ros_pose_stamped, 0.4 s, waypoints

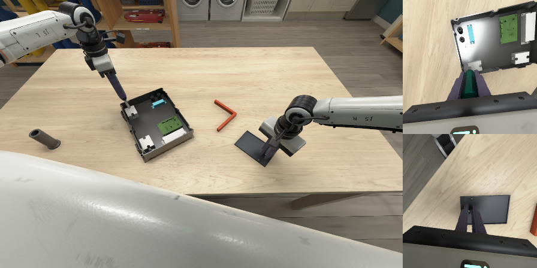R 447 -165 17, 0 0 -100, 63 77 0, 11. L 525 456 134, 0 0 -100, -72 -69 0, 29. Base. Camera 137 17 565, 53 13 -84, 24 -97 0
right_pose: {position: {x: 0.4470, y: -0.1647, z: 0.0173}, orientation: {x: -0.336, y: -0.942, z: 0.000, w: 0.003}}
right_gripper: {position: 0.0108}
left_pose: {position: {x: 0.5247, y: 0.4560, z: 0.1341}, orientation: {x: 0.919, y: -0.393, z: 0.000, w: 0.000}}
left_gripper: {position: 0.0290}
base: {forward: 0.0000, left: 0.0000, turn_left: 0.000}

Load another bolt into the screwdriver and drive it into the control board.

right_pose: {position: {x: 0.4501, y: -0.1651, z: 0.0174}, orientation: {x: -0.336, y: -0.942, z: 0.000, w: 0.003}}
left_pose: {position: {x: 0.5239, y: 0.4561, z: 0.1296}, orientation: {x: 0.919, y: -0.393, z: 0.000, w: 0.003}}
left_gripper: {position: 0.0001}
